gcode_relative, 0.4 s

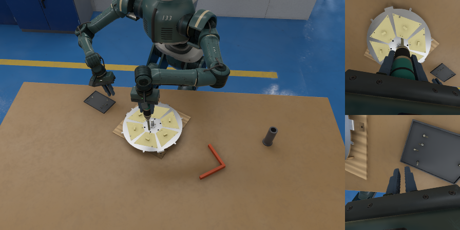R 420 -101 54, -2 32 -95, 51 -81 -28, 12. L 501 214 218, 0 0 -100, 42 -91 0, 36. Base. Camera 1065 728 1173, -50 -34 -80, -56 83 0

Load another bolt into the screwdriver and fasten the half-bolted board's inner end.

T1 G91 G1 X3.1 Y-18.8 Z-12.0 A-14.9 B-0.7 C-16.9 S12.2
T2 G91 G1 X2.2 Y3.3 Z-8.2 A0.0 B0.0 C0.4 S22.4
